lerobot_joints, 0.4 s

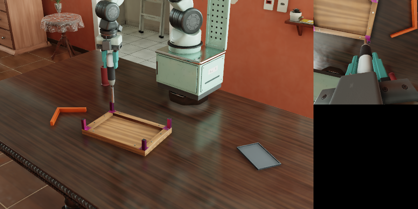R joints 20 21 8 122 -5 38 -39, 380 -125 249, 0 -1 -100, 51 -86 0, 33. Camera 1365 983 815, -67 -58 -46, -65 76 0
{"j1.pos": 20.5, "j2.pos": 21.4, "j3.pos": 7.8, "j4.pos": 121.6, "j5.pos": -5.3, "j6.pos": 37.6, "j7.pos": -39.3, "grip.pos": 35}

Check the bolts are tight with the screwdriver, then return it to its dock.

{"j1.pos": 20.8, "j2.pos": 23.1, "j3.pos": 7.2, "j4.pos": 125.2, "j5.pos": -6.0, "j6.pos": 32.3, "j7.pos": -39.5, "grip.pos": 0}
